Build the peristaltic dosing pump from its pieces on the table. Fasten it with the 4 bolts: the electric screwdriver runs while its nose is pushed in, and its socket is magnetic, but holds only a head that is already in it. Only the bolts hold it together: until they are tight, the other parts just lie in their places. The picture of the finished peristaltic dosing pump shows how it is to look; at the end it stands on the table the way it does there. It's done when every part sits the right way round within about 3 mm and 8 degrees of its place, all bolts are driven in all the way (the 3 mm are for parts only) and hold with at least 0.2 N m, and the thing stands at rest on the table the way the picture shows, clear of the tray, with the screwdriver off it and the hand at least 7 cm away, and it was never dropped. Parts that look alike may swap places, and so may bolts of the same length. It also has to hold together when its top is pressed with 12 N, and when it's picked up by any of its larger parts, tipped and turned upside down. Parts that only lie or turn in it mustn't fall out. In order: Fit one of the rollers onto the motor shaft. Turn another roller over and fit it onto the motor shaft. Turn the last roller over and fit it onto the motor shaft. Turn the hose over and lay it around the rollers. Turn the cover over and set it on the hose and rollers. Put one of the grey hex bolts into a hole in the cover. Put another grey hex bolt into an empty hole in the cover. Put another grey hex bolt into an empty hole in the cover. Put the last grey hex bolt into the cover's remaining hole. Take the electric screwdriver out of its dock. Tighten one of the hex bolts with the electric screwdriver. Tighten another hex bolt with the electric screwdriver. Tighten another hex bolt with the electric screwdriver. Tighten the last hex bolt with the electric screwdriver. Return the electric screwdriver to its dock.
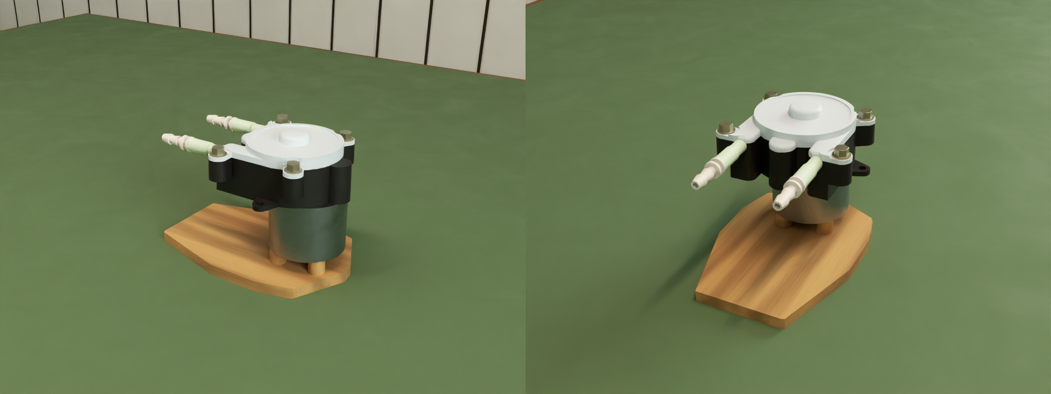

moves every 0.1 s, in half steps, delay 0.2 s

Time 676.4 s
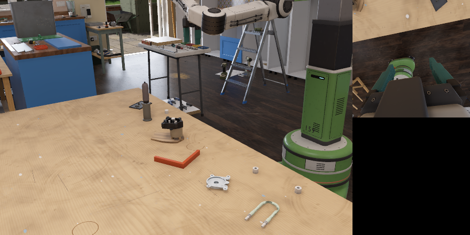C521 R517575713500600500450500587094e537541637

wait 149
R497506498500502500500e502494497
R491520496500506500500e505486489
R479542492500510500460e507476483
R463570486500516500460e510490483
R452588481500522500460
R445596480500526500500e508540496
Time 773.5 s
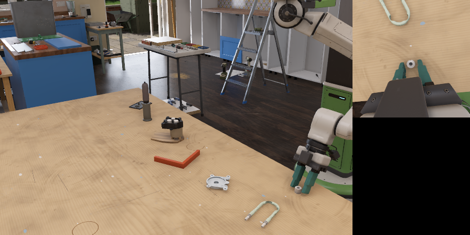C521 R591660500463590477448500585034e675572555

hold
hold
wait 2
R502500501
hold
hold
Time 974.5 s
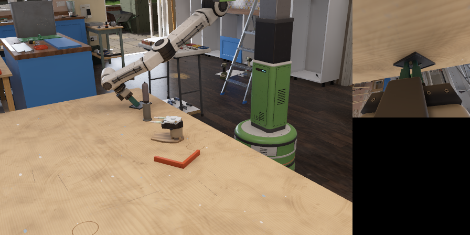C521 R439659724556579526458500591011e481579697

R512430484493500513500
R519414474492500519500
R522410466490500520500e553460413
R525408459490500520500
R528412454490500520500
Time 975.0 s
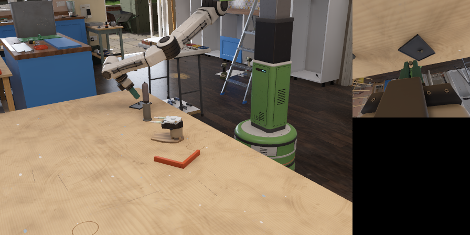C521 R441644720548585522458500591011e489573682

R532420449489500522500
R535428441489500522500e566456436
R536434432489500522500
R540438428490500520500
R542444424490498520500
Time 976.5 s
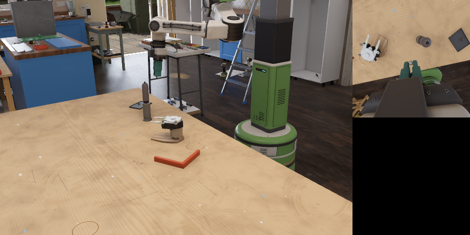C521 R474604663488599493457501590011e561550648

R548524416489500522500
R547532418488500523500
R544542421488498523500e580546553
R543552427488498523500
R540562435489500522500
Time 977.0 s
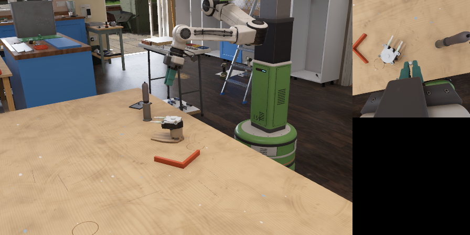C521 R486609642470594484456501590011e588558658

R536568440488500523500
R532572449489500522500
R525570461492498519500e518552547
R515560476493498513500
R507540490
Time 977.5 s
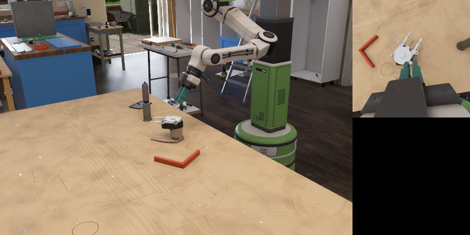C521 R497627623450583474456501590011e601573674

R502520497500500503500
hold
R500502500500500500500
hold
hold
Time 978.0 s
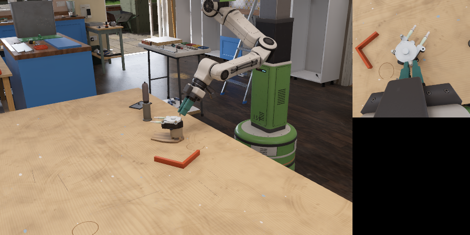C521 R499636620445579472455500589011e602579679

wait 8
R500502500
R499506502
R499510502498500499500
R500508500
R498504499
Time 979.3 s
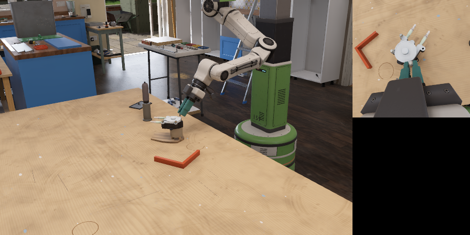C521 R499637620445579472455501589011e602580679

R500502500
hold
R503500502
hold
hold
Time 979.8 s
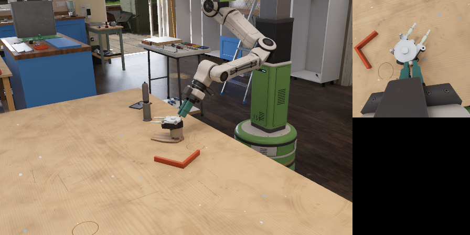C521 R499638620446579471455502589011e601580679

R499500502
hold
hold
R498500499
R500500497
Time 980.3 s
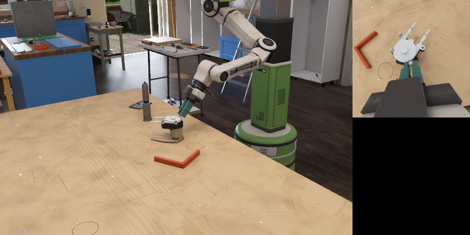C521 R499638620446579471455502589011e601580679

hold
hold
R500504500
R500508500
hold
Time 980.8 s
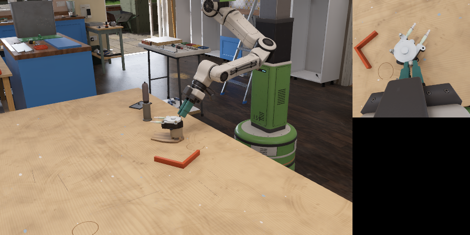C521 R499638620446579471455502589011e601580679

R500500500500500500500
hold
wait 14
R503498500500500497500
hold
hold
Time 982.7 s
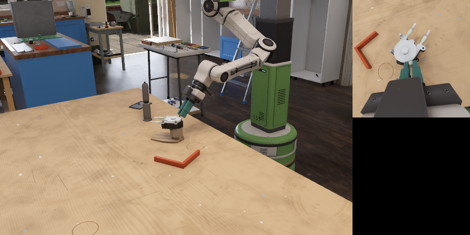C521 R499638620445578471455502589011e601581679

R500500500
R499500502
hold
R499500502
hold
R498500499
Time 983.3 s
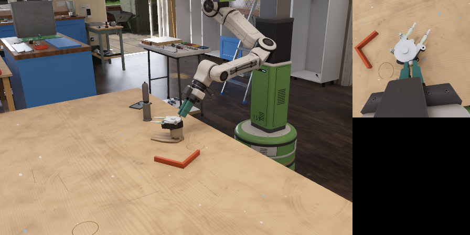C521 R499638620446579471455502589011e601580679

hold
R501500498
hold
R502500501
hold
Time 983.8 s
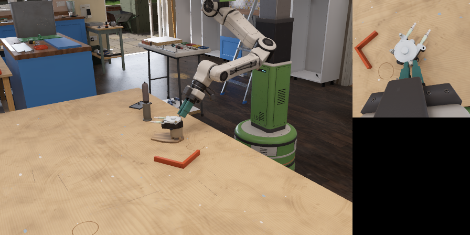C521 R499638619446579471455502589011e601580679

hold
R499504502
R499508502
R500508503
hold
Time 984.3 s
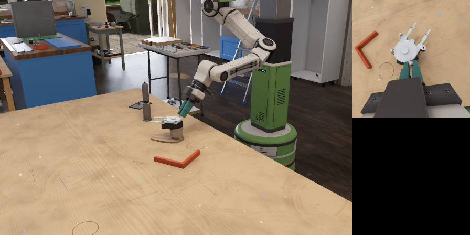C521 R499639620446579470455503589011e601581679

hold
hold
hold
hold
hold
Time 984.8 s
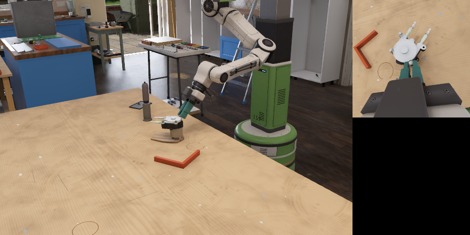C521 R499640620446579470455503589011e601581679

hold
hold
hold
hold
R502500501500500500514
R502500501500500500507
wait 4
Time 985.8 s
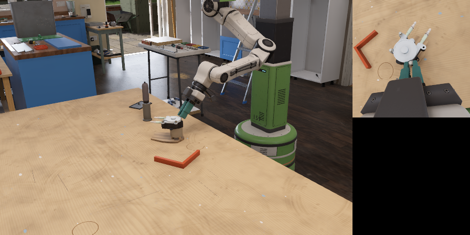C521 R499640620446579470455503589011e601581680

hold
hold
hold
hold
hold
hold
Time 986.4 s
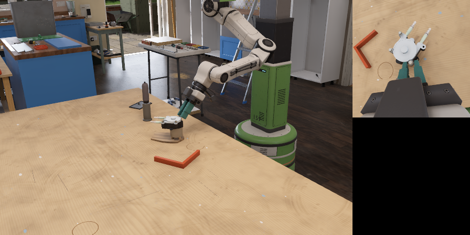C521 R499640620446579470455503589018e601581680

hold
hold
hold
hold
hold
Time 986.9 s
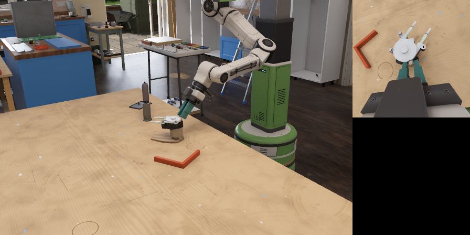C521 R499640620446579470455503589018e601581680

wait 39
R499498502
R500490500
R500478500
R498462503498502499500
R495446511495504494500
R488430523491508486500
R480422538487512481500
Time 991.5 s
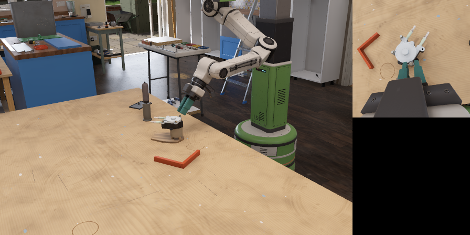C521 R499635620446579470455503589018e602579679

R471422553485516477500
R464430563483518473500e469436443
R454440568483518473500
R444450571484518471500
R437458570485520469500
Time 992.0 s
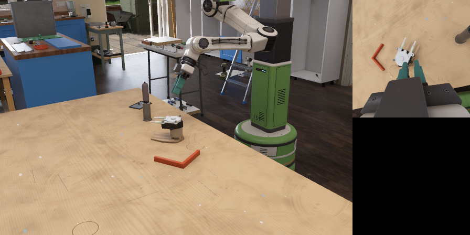C521 R492615633459584465470524592018e599566668

R434464571487520471500e380450431
R433474575488518472500
R437482580490518473500
R444488585490518473500
R452494591490516473500e360476486
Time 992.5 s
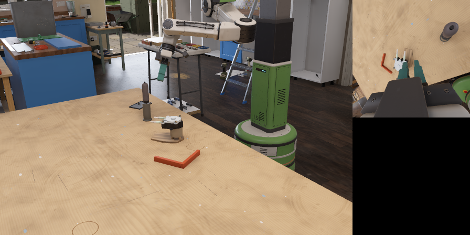C521 R475605652475588460495540591018e572553651

R461502595491516474500e359474497
R472506598493518473500e359452504
R479514601495518472500e357448518
R482518600495518472500e353442533
R480530596497518470500e353444550
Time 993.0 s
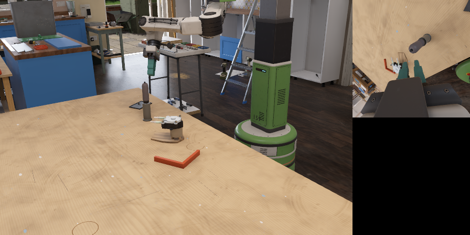C521 R465605674488589456517546587018e535545647

R472534591497518470500e361468563
R465540586498518469500e374498572
R462548584499520467500e384510582
R458552578499520470500
R461564575501520471500e415542584
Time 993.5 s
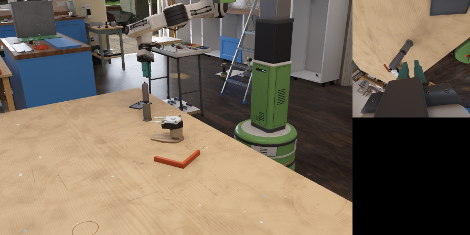C521 R456614701507588453546539580018e497536661

R465576569503518468500
R467576563503518468500
R472580556504518471500
R477586550504518471500e463560586
R480586542505518472500
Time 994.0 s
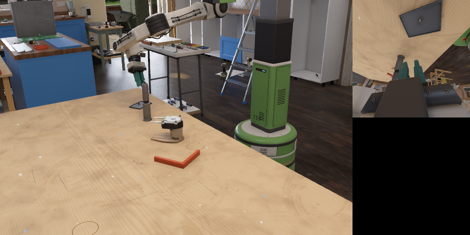C521 R447632720524584451568521570018e475547683

R481582533506516475500
R488564521504512481500
R495538511504506488500
R498516503
hold
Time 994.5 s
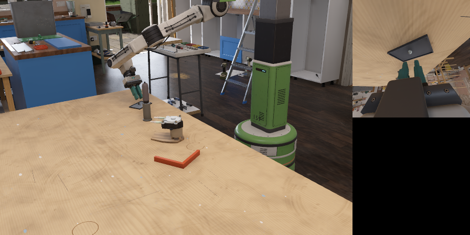C521 R442652729537579450579501561018e468562705

hold
hold
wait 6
R502502501
R502506501
R500514500
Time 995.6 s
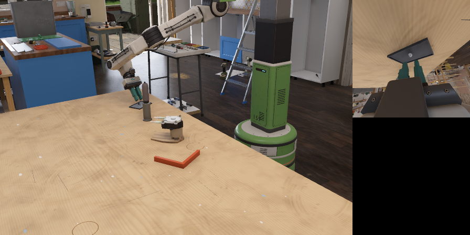C521 R442653729537579451580500561018e468564706

R498520499
R500522500500502500500
R499518502
R499510502
R500504500
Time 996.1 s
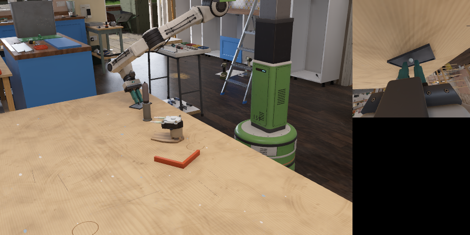C521 R442658729537579451580500560018e469567708

hold
R500500500500500500482
hold
hold
hold
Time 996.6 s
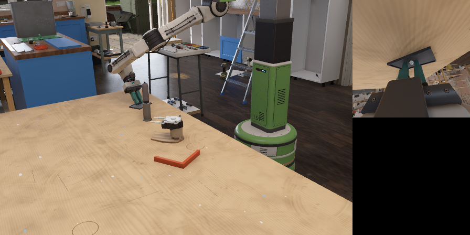C521 R441659729537579451580500560018e469568709

hold
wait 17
R502494501
R503488502499498502500
R514478505495492506500e498482486
R527466510491484516500
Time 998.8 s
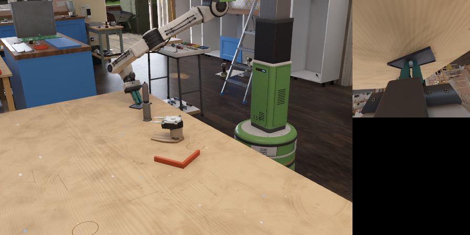C521 R442659729537579451580500560011e469567709

R544456514487476528500
R558450519483466537500
R568446519481460540500
R569442513481460543500e511472461
R570442506484460543500e501452468
